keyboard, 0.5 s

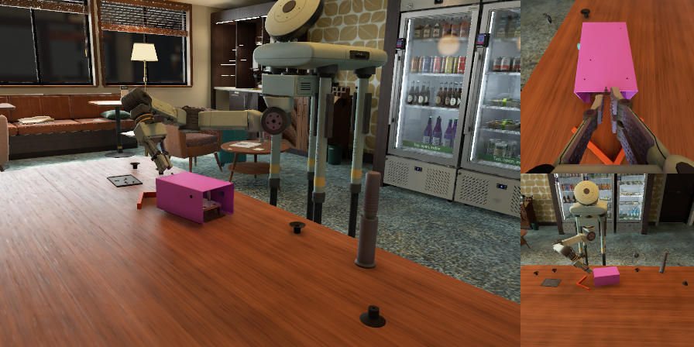R -294 288 1265, 48 77 -43, -66 -1 -75, 10. Base. Camera 419, 1 24 97, 100 -2 0

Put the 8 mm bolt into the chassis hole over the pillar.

> a3 f11 w3 k12 q2 l15
